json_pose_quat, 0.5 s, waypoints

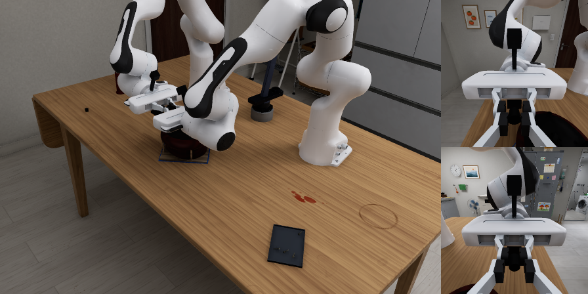R 531 32 229, 0 100 -1, 100 0 0, 24. L 530 56 229, 0 -100 -1, -100 0 0, 15. Camera 1236 1090 859, -57 -63 -53, -75 66 3
{"right": {"position": [0.531, 0.032, 0.229], "rotation": [0.497, -0.502, -0.503, -0.498], "gripper": 0.024}, "left": {"position": [0.530, 0.056, 0.229], "rotation": [0.497, 0.502, -0.502, 0.499], "gripper": 0.015}}

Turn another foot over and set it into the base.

{"right": {"position": [0.530, 0.032, 0.229], "gripper": 0.010}, "left": {"rotation": [0.497, 0.503, -0.502, 0.498], "gripper": 0.011}}
